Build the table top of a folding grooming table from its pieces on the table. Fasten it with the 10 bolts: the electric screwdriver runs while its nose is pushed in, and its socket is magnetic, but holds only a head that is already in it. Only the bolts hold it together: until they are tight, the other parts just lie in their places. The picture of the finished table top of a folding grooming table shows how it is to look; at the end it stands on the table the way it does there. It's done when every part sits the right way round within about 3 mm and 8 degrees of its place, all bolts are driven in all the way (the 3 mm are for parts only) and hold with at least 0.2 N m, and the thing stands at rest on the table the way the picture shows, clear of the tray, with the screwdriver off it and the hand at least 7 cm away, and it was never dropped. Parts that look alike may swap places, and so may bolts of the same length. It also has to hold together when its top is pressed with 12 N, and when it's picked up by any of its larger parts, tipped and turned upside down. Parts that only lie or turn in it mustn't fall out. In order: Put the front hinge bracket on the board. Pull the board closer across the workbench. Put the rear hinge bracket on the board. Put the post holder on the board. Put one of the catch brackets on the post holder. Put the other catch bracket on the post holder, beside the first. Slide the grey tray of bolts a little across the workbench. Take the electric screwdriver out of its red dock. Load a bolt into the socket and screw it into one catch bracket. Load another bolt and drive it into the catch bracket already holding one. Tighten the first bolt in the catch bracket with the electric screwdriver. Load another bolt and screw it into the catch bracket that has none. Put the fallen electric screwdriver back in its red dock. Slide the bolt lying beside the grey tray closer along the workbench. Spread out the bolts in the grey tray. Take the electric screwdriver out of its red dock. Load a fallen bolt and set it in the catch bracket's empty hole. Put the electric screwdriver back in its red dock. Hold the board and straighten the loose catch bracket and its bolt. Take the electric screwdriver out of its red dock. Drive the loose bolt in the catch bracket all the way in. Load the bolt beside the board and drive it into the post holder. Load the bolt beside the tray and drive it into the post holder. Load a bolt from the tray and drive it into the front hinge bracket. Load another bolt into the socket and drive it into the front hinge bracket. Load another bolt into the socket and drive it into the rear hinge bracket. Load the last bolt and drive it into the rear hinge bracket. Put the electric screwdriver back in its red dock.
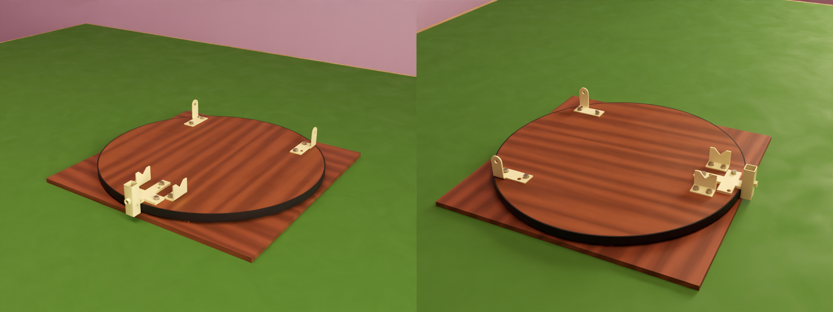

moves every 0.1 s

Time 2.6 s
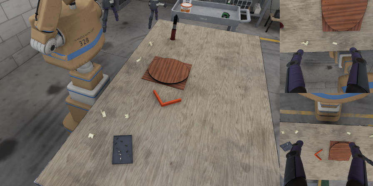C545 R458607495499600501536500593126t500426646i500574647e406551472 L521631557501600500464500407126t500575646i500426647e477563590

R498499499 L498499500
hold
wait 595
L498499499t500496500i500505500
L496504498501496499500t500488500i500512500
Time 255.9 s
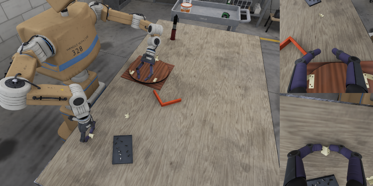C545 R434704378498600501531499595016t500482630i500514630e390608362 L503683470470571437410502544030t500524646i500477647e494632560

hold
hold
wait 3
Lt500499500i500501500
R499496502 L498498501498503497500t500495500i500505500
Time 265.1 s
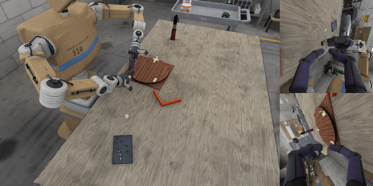C545 R485675462545548575451584476015t500482630i500514630e415619373 L484668472482548414493412453010t500514646i500487647e490627588

L499500498
L499501495501500501500
L498501492
L497501490501500501500
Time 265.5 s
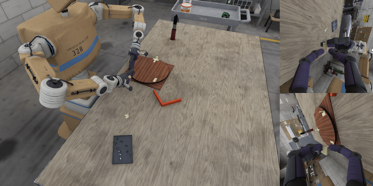C545 R485675462545548575451584476015t500482630i500514630e415619373 L483669470482548414494413452010t500514646i500487647e491627586

L497503490
L497503491501500500500
L497502493
L497502495
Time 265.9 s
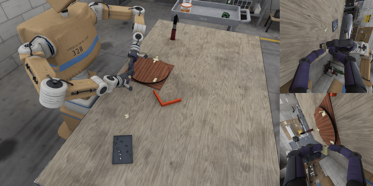C545 R485675462545548575451584476015t500482630i500514630e415619373 L483671466481549415494413451010t500514646i500487647e492628581

L498501497
hold
hold
L499499500t500495500i500505500
hold
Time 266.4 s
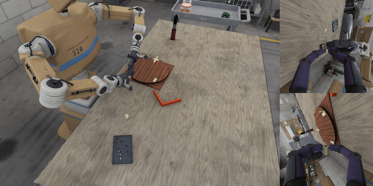C545 R484675462545548575451584476015t500482630i500514630e415619373 L483671465481549415494413451009t500513646i500487647e493628580

Lt500495500i500506500
Lt500495500i500506500
Lt500498499i500503499
Lt500495497i500508496
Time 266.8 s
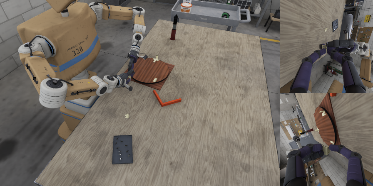C545 R484675462545548575451584476015t500482630i500514630e415619373 L483671465481549415494413451000t500508646i500493647e493628580

Lt500491496i500513493
Lt500489495i500515492
Ri500496498
Li500515493
Rt500502499i500497499
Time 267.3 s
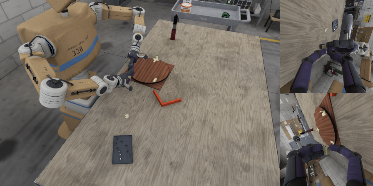C545 R484675462545548575451584476015t500482630i500514630e415619373 L483671465481549415494413451000t500507645i500494646e493628580

Rt500501500i500499500
Rt500499500i500501500
Rt500496500i500504500
Rt500494501i500507500
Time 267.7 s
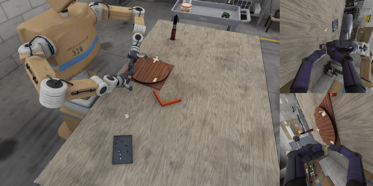C545 R484675462545548575451584476019t500480630i500516630e415619373 L483671465481549415494413451000t500507645i500494646e493628580

Rt500494500i500507500
Rt500498500
Rt500501499
hold
Rt500501500
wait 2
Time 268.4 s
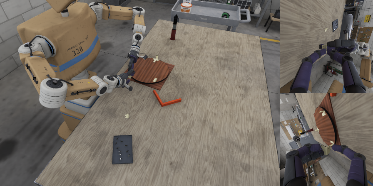C545 R485675462545548575451584476028t500477630i500522631e415619373 L483671465481549415494413451000t500507645i500494646e493628580

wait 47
R498498498
R496497496
R494494492
R491490487 L499498501
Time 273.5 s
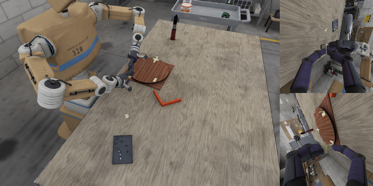C545 R484675460545548575451584476028t500477630i500522631e413618372 L483671465481549415494413451000t500507645i500494646e493628580

R488488484 L500499502501499502500
R487486481 L501499503502498504500
R488488484 L504500508505495508500
R492492489 L506500513509491515500
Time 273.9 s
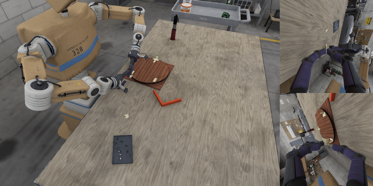C545 R479669452545548575451584476028t500477630i500522631e405615367 L484671467481551416503415447000t500507645i500494646e492628581

R496496495 L508501519513486521500e500489507
R498497498 L511502524516481526500
L511503525517479528500
L512503525518477529500
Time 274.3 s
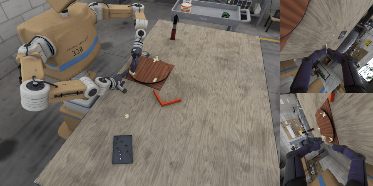C545 R478668450545548575451584476028t500477630i500522631e403614366 L487673475481560422540432438000t500507645i500494646e492624585

R499499501 L512503525519475529500
L512503525519474528500
L512503525518472528500
L512503525518471527500
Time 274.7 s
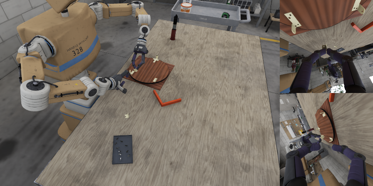C545 R478669450545548575451584476028t500477630i500522631e403615366 L493675487481571432584476451000t500507645i500494646e491621588

L512502525518471526500
L512502526518469526500e500491500
L513502525517467525500
L513503525517467524500
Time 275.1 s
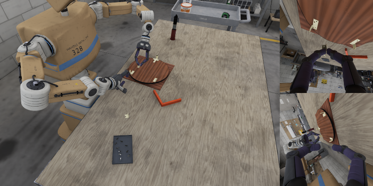C545 R478668450545548575451584476028t500477630i500522631e403614366 L499677499479580443597525501000t500507645i500494646e491618589

L512504526517466524500
L512503523516466522500
L511503523516466521500i500514493
L511503523516466520500e501492498
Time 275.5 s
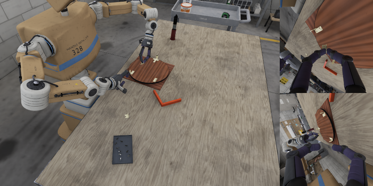C545 R478669450545548575451584476028t500477630i500522631e403614366 L505679510478585452568549555000t500507645i500494646e490617590

Re501501500 L511504524516465520500e500487499
L511503525515464520500e500487499
Re502498501 L511502526515462519500e499486499
L511505526515463518500e500488498
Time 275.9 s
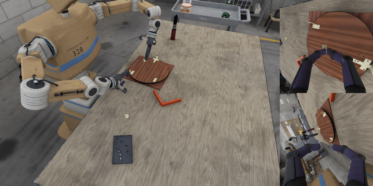C545 R478668451545548575451584476028t500477630i500522631e403613366 L510680521476588458512545588000t500507645i500494646e490611591

L512506526515462519500e501490496
L512503525514461518500e501492496
L512501524514461517500e501492495
L510504524514461517500e501493494
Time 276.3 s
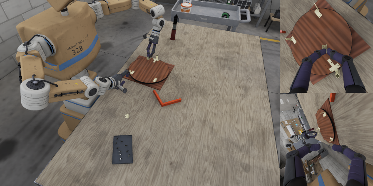C545 R478668451545548575451584476028t500477630i500522631e403614366 L515683533474589462449521583000t500507645i500494646e490607591

L510505522513464516500
L510504519511467514500e503498492
L506509515509474510500
L503512510506483507500
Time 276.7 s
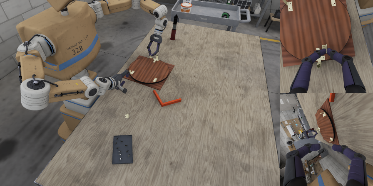C545 R478668450545548575451584476028t500477630i500522631e403613367 L520686541473589463414495550000t500507645i500494646e490607590

L501512506504491504500
L500508503502496501500
L499504501
hold
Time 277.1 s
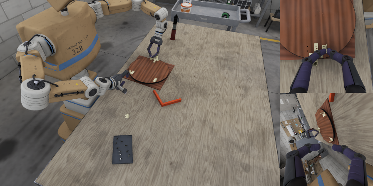C545 R478669450545548575451584476028t500477630i500522631e403614366 L521691543473589464410489541000t500507645i500494646e491610589

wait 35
Lt500490495
hold
hold
hold
hold
hold
hold
hold
hold
hold
hold
hold
hold
hold
hold
hold
hold
hold
hold
hold
hold
hold
hold
hold
hold
hold
L498499500498500499500
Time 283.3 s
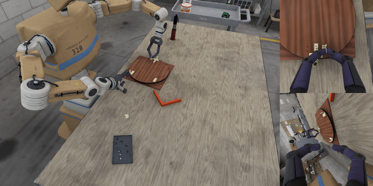C545 R478669450545548575451584476028t500477630i500522631e403614366 L521691543473589464410490542000t500507645i500494646e491610589

L498500501497500498500
L498500502496500497500
L498500501495500496500
L498500501494500495500
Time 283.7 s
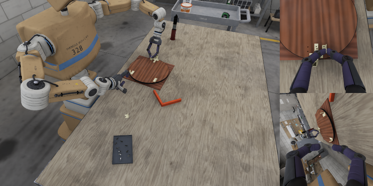C545 R478668450545548575451584476028t500477630i500522631e403614366 L520691543477588459409496542000t500507645i500494646e488611594

L498500501494500496500
L498500501496500497500
L499499500497500498500
hold
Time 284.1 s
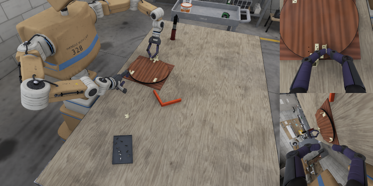C545 R478668451545548575451584476028t500477630i500522631e403614367 L520692543481586453410503542000t500507645i500494646e486613599

hold
hold
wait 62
L498500500
L498501501500500499500
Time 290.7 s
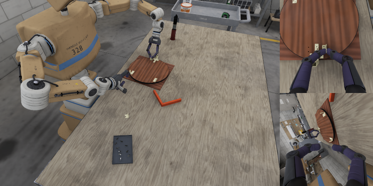C545 R478669450545548575451584476028t500477630i500522631e403614367 L520692544481586453410503542000t500507645i500494646e486613600

L498502501
L498502500
L499502499
L499502499
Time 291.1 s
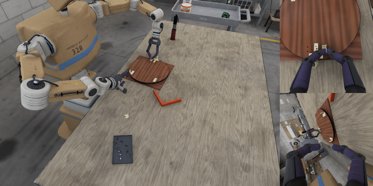C545 R478668451545548575451584476028t500477630i500522631e403614367 L520694544482586453410504542000t500507645i500494646e485614600

hold
hold
Lt500493497
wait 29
Li500511495
hold
hold
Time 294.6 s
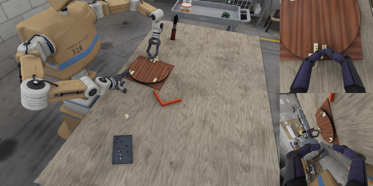C545 R478668451545548575451584476028t500477630i500522631e403614367 L520694544482586453410504542000t500504644i500497645e485614600

Lt500492496
Li500512494
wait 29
Lt500495498i500507497
Lt500499500i500501500
Lt500502500i500498500
Lt500504500i500496500
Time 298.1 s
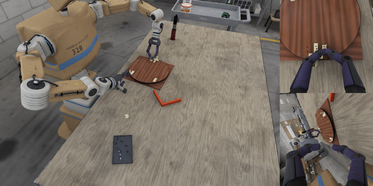C545 R478668451545548575451584476028t500477630i500522631e403614367 L520694544482586453410504542000t500505645i500495646e485614600

Lt500509500i500491500
Lt500509501i500490501
Lt500507501
hold
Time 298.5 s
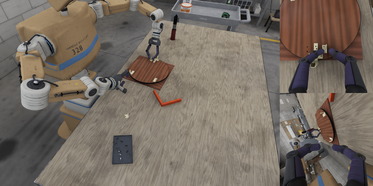C545 R478668451545548575451584476028t500477630i500522631e403614367 L520694544482586453410504542012t500515646i500486646e485614600

hold
Lt500501500i500499500
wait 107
Rt500495505i500505505
Rt500483513i500520514
Rt500462517i500539517
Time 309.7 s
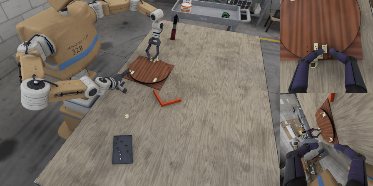C545 R478668451545548575451584476039t500471636i500528637e403614367 L520694544482586453410504542014t500516646i500485646e485614600

Rt500459511i500544511
Ri500529503
Rt500483498i500517498
hold
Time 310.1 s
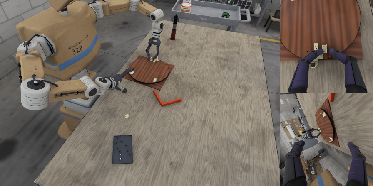C545 R478668451545548575451584476126t500428647i500571647e403614367 L520694544482586453410504542014t500516646i500485646e485614600

Rt500495499
hold
hold
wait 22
Rt500502500i500497500
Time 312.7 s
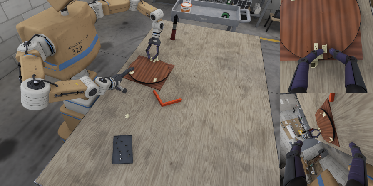C545 R478668451545548575451584476126t500425646i500574647e403614367 L520694544482586453410504542014t500516646i500485646e485614600

R499499498500502504500t500512500i500488500 L499496501
R499501496501505510500t500512500i500488500 L499493502
R499502492502509517500t500511500i500489500 L500488503
R499503488503513525500t500507500i500489500 L500483504
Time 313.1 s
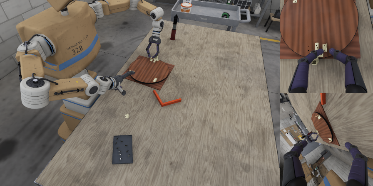C545 R478670449543553573437576482107t500438646i500561647e404612367 L521692545482586453410504542014t500516646i500485646e485613601

R499504486503517531500t500506500i500489500 L500480504
R499506485503520533500t500505500i500489500 L500479504
R498506485501522534500t500506500i500489500 L500484503
R498507483500525533500t500507500i500489500 L500491501
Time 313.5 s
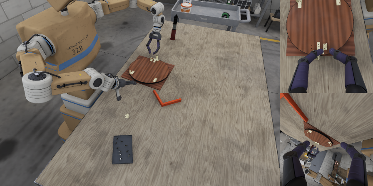C545 R478673441531572562406531511084t500446646i500547647e407607369 L521684546482586453409504542014t500516646i500485646e484610602

R499507483498528531500t500508500i500488500e516485512 L499496500
R499506483496530530500t500508500i500488500
R498506484495532529500t500508500i500488500 L499498500
R498507485494533526500t500508500i500488500
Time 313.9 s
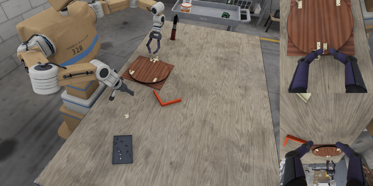C545 R478677433521586546416492554060t500456646i500533647e413602374 L521683547482586453410504542014t500516646i500485646e484609601

R498507484493534523500t500508500i500488500
R498507484492535520500t500511500i500487500
R499507484491536517500t500512500i500487500e518492518
R499507484489539515500t500512500i500489500
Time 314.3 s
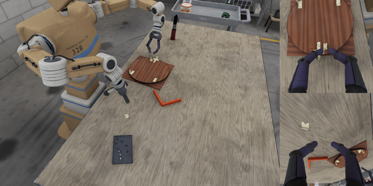C545 R478681426514596525461482590033t500469647i500519647e420599380 L521684547482586453410504542014t500516646i500485646e485609601

R499507484489539511500t500513500i500494500
R498508485488539508500t500513500i500496500
R498508484487540505500t500505499i500497499
R498507484487540502500t500503498i500492497e517494523
